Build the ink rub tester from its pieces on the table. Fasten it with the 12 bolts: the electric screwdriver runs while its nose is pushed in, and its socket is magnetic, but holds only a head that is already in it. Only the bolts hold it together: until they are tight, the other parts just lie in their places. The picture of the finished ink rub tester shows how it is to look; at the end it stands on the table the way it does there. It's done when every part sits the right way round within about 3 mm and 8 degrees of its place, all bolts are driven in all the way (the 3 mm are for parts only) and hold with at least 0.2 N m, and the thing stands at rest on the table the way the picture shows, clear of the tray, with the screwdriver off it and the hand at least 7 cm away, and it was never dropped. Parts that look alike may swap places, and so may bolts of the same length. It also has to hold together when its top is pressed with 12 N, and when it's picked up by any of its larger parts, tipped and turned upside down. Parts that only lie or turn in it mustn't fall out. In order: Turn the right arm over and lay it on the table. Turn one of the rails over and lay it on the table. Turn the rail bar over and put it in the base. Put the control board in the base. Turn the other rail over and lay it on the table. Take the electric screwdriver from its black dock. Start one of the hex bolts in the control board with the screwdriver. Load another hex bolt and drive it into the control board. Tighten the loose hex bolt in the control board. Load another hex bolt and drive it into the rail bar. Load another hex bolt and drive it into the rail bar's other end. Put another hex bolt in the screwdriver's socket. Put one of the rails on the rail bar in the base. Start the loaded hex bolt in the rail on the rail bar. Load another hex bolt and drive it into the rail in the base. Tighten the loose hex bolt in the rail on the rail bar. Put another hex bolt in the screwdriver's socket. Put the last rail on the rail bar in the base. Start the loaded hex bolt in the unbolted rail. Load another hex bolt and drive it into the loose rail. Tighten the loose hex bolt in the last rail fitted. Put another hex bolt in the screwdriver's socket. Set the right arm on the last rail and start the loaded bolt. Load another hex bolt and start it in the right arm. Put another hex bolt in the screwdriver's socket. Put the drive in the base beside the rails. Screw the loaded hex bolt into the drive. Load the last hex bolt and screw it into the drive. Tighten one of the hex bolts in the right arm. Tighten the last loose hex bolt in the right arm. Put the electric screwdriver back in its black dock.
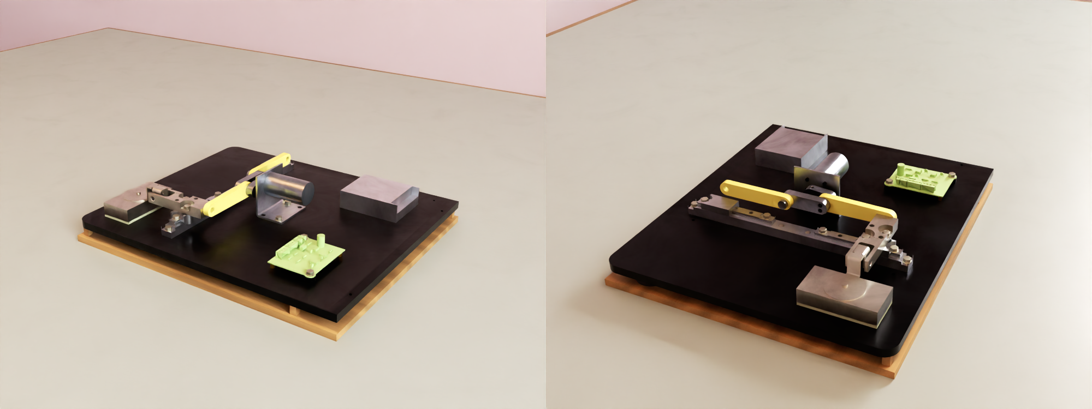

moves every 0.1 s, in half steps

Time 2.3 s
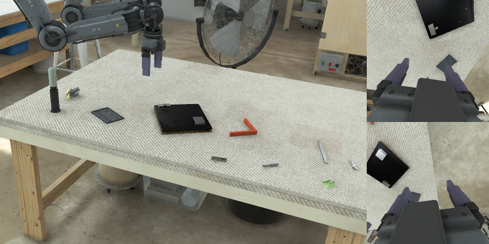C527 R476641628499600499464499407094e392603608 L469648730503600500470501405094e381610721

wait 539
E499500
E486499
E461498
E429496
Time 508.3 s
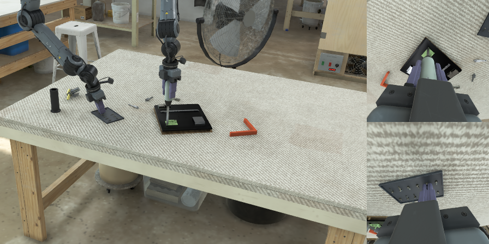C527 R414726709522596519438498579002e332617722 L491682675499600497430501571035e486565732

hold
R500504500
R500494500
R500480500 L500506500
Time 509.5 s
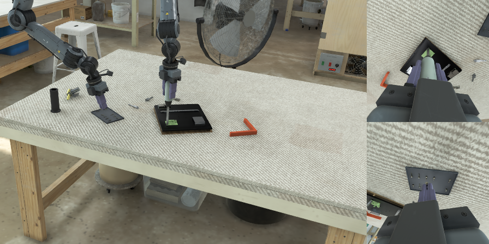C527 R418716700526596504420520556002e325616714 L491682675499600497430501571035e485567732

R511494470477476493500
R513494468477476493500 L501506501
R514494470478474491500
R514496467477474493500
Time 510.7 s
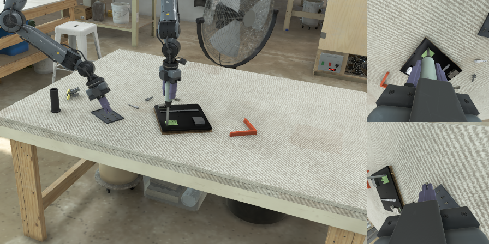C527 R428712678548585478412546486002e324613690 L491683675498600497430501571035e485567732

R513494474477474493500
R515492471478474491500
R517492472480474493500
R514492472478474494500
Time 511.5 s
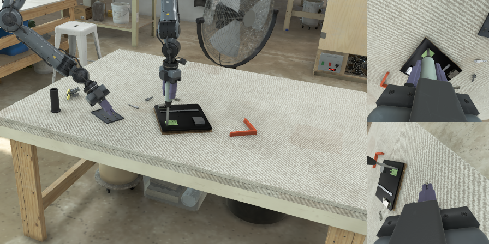C527 R434709665567570475433542439002e326610680 L491683675498600497430501571035e485567732

R514490475477474493500
R514490478477474493500
R511490475477476493500
R511490475480476493500
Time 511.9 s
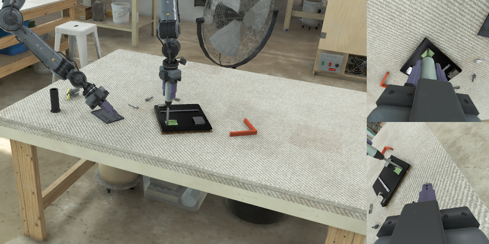C527 R438706660575562477449533420002e328608676 L491683675498600497430501571035e485567732

R513492474480474493500e515490471
R513494474478474494500
R514494475477474493500
R513494477478474494500
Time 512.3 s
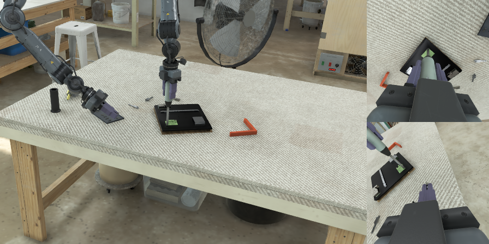C527 R441705654582554483468520407002e331607671 L491683675498600497430501571035e485567732

R514494475480474493500
R513494474480474493500
R512494478478476494500
R509492481481480494500
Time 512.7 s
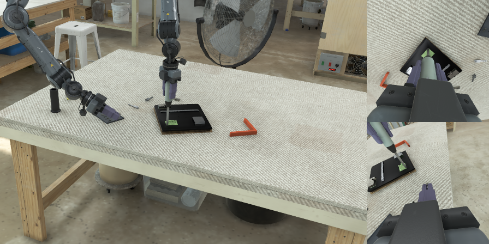C527 R444703649587548491487506401002e336605667 L491683675498600497430501571035e485567732

R506494487487486496500
R504498493493490499500
hold
R500500500499500499500
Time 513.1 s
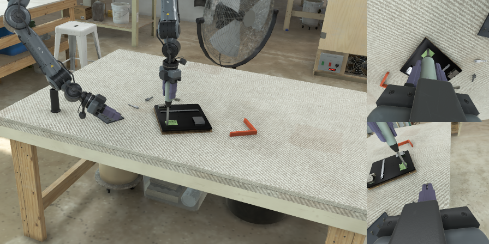C527 R445702647589546494493501400002e339605665 L491683675498600497430501571035e485567732

R499500501
hold
hold
hold
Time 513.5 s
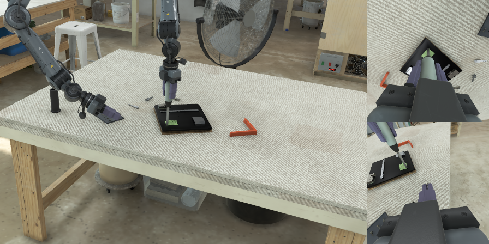C527 R445702647589546494493501400002e339605666 L491683675498600497430501571035e485567732

hold
hold
hold
hold
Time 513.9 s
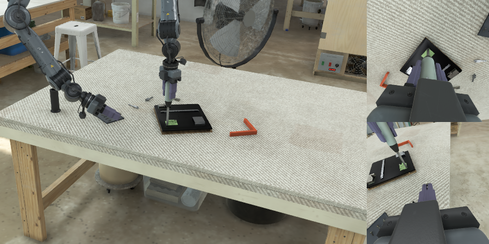C527 R445702647589546494493501400002e339605666 L491683675498600497430501571035e485567732

L500502500
L499492501
L499484501
L500480500
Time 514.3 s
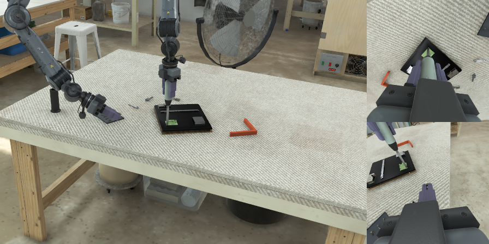C527 R445702647589546494493501400002e339605666 L491681676499600496430502571035e488566733

L503466500
L504454501
L501454501
L500464500
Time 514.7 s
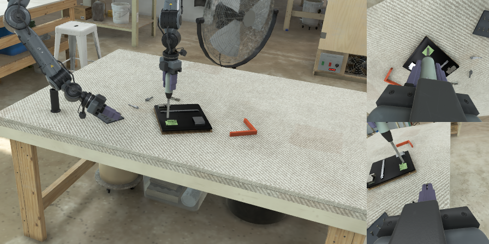C527 R445702647589546494493501400002e338605666 L491672676499600496430502571035e493560735

L499480499e506480497
L499490499
hold
hold
hold
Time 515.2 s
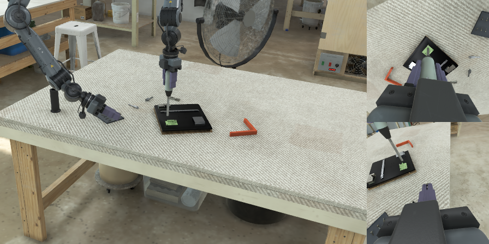C527 R445702647589546494493501400002e339605666 L491670676499600496430502571035e494557735

L501498499
hold
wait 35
L504500504
L509500511
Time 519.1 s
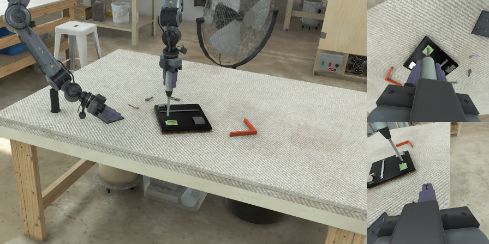C527 R445702647589546494493501400002e339605666 L492670676499600496430502571035e494557735

L518500522
L526500531
L533502538
L533502535
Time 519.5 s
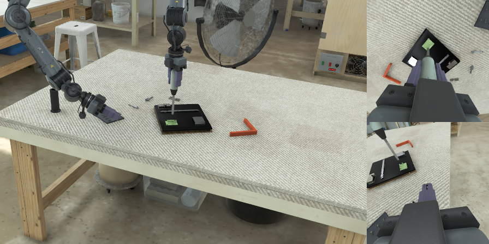C527 R445702647589546494493501400002e339605666 L498671683499600496430502571035e500557741

L525500526
L514498515
L505498507501500499500
L501498501
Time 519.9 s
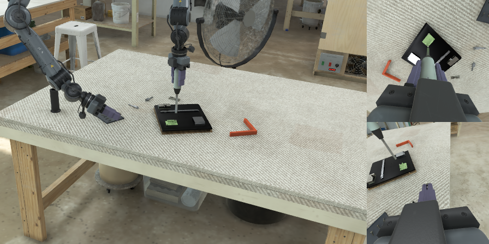C527 R445702647589546494493501400002e339605666 L500671686500600497430502571035e503556744

hold
hold
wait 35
L500500500
L500508500
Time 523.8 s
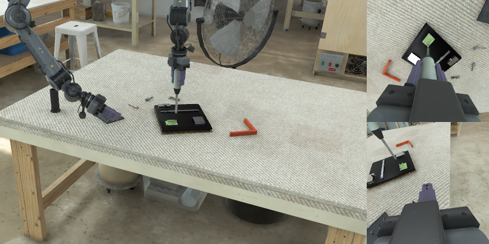C527 R445702647589546494493501400002e339605666 L500671686500600497430502571035e502556744

L501516501
L501526501
L500532500
L499528499
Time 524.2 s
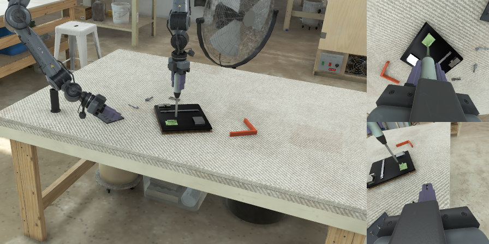C527 R445702647589546494492501400002e339605666 L500677687499600497430502571035e500561742

L501516499
L501506499
hold
hold
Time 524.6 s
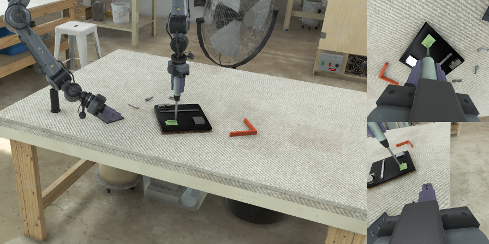C527 R445702647589546494493501400002e339605666 L500680686500600497430502571035e498562742

hold
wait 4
L503502500
L503504500
L501504499
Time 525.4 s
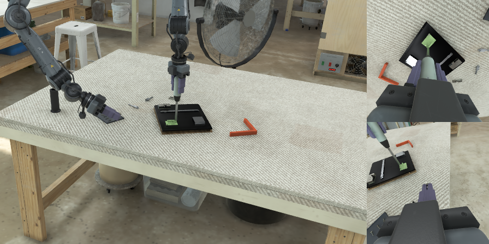C527 R445702647589546494493501400002e339605666 L501680686500600497430502571035e498563742

L500504500
L499506501
L500508503
L499510501
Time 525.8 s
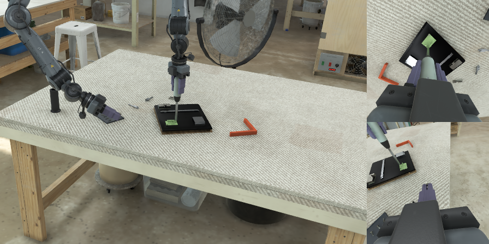C527 R445702647589546494493501400002e339605666 L501681686499600497430502571035e497563741

L499510501
hold
L499508501
L500510503
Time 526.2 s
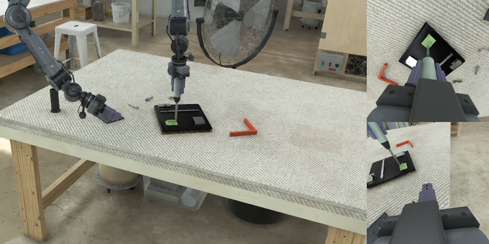C527 R445702647589546494493501400002e339605666 L501682686499600497430502571035e497564741

L499510501
L499508501
hold
hold
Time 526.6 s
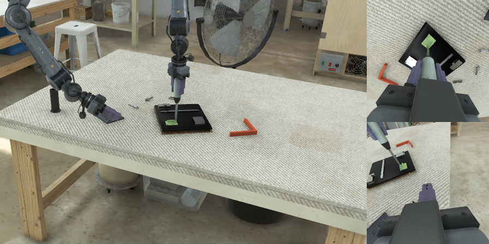C527 R445702647589546494493501400002e339605666 L501682686499600497430502571035e497564741

hold
hold
hold
hold
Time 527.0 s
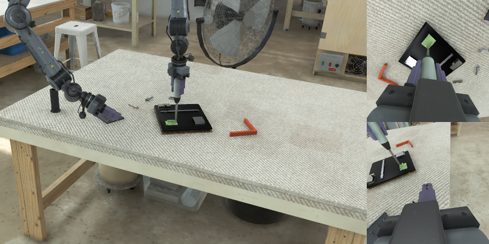C527 R445702647589546494493501400002e339605666 L501682686499600497430502571035e497564741

L497508500
hold
hold
L499508501
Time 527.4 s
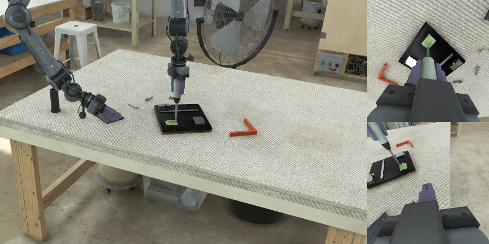C527 R445702647589546494493501400002e339605666 L500682686500600497430502571035e496565741

hold
hold
L499508501
hold
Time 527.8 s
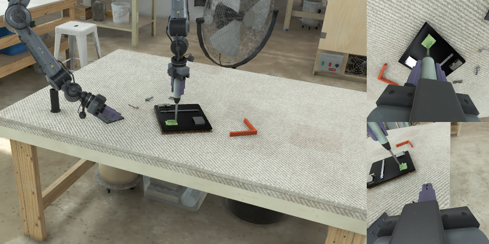C527 R445702647589546494493501400002e339605666 L501682686499600497430502571035e496565741

L497508503
hold
hold
hold
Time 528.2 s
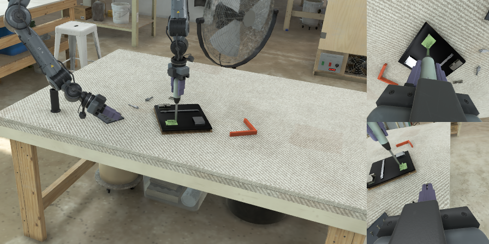C527 R445702647589546494493501400002e339605666 L501683686500600497430502571035e496565741

hold
hold
hold
hold
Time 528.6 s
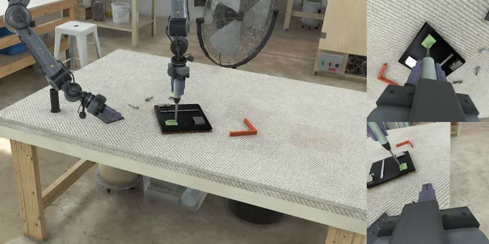C527 R445702647589546494493501400002e339605666 L501683686500600497430502571035e496565741

hold
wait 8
L499506501
L499496501
L497488500
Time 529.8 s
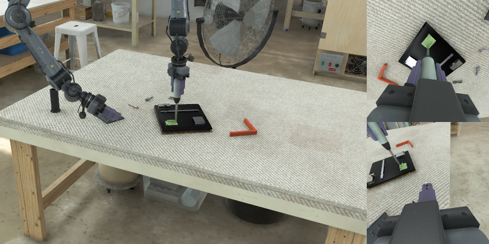C527 R445702647589546494493501400002e339605666 L500682686500600497430502571035e497564741

L499484499
L501472499500500503500
L500458497e519466503
L497452497
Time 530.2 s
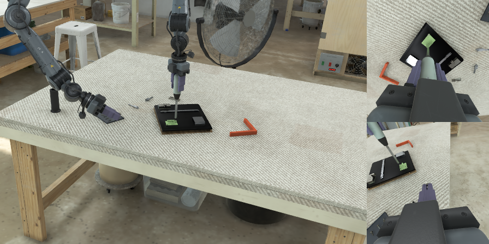C527 R445702647589546494493501400002e339605666 L500676686499600497430502571035e500560742

L499462499
L501476501
L500486500
hold
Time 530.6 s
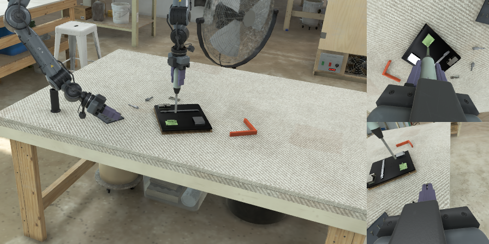C527 R445702647589546494493501400002e339605666 L500670686499600497430502571035e502556743

hold
hold
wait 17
R501500501 L501496499
R506500508 L500486500
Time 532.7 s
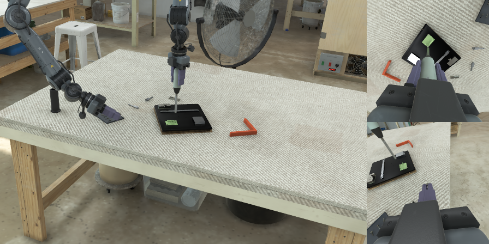C527 R445702647589546494493501400002e339605666 L500670686499600497430502571035e502556743

R515500522 L500472500
R530500541 L499456501
R543500557 L493446499
R553500569 L468452493
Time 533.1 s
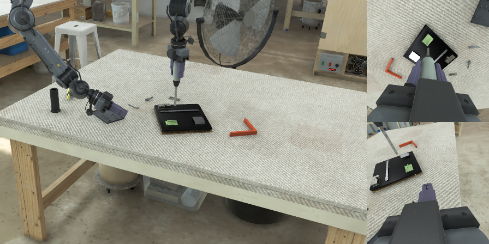C527 R453702657589546494493501400002e341607669 L498661686499600497430502571035e505550745

R555502576e534518525 L442462483
R550504572 L420466479e483482474
R543502560e530514527 L412466475
R529502542 L409468475
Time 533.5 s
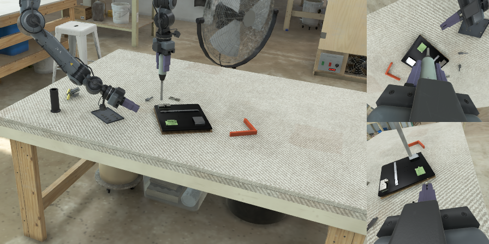C527 R463703672589546494493501400002e349610675 L481653681499600497430502571035e503546741

R514500526 L410470478
R505498510 L415470477e470488465
L427476483
L449482491
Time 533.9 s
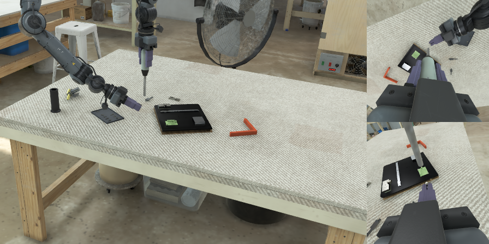C527 R464703674589546494492501400002e350611676 L463648677499600497430502571035e497545734

L470488494
L487494496
hold
hold
L500498500
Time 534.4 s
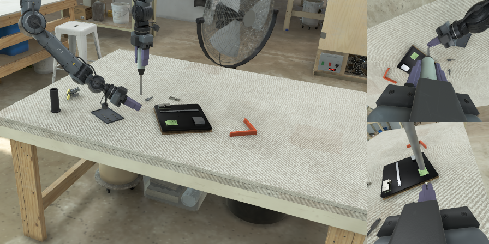C527 R464702674589546494493501400002e350611676 L461647677499600497430501571035e495545732

hold
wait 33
R500496500500502500500
R500486500500508500500
R499470501500516500500
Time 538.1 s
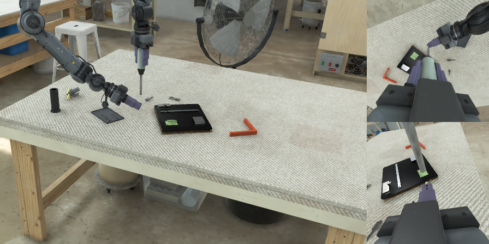C527 R464700674588546490488501401002e348611676 L461647677499600497430501571035e495545732

R497456500500526500500
R497456497500526500500
R497466497500520500500
R500478497499512499500
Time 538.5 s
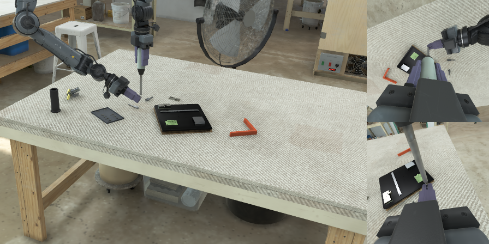C527 R463692674585546476472501404002e342612678 L461647677499600497430501571035e495545732

R501486499
R501492501500502500500
hold
hold
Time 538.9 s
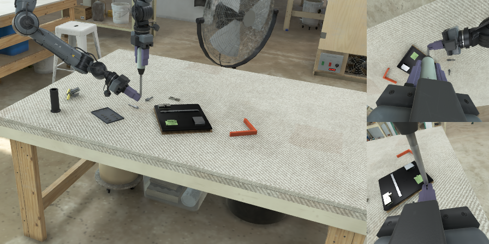C527 R463691674585546474470501404002e342612679 L461647677499600497430501571035e495545732

R499498501
R499496499
R501498499
R501500499500494500500
